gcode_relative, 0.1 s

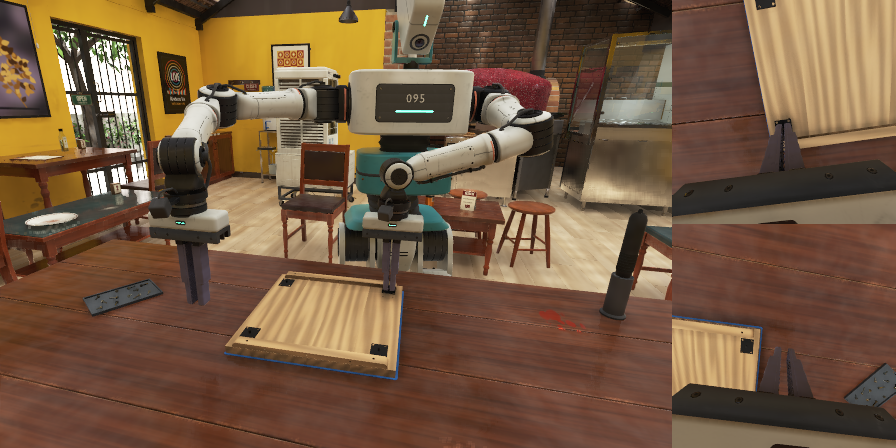R 533 -470 97, 0 0 -100, -25 -97 0, 11. L 382 -85 41, 0 0 -100, -23 -97 0, 3. Base. Camera 1149 -231 440, -95 3 -31, 3 100 1

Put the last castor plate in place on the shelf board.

T2 G91 G1 X-0.1 Y0.0 Z-2.7 A0.0 B0.0 C0.0 S0.0
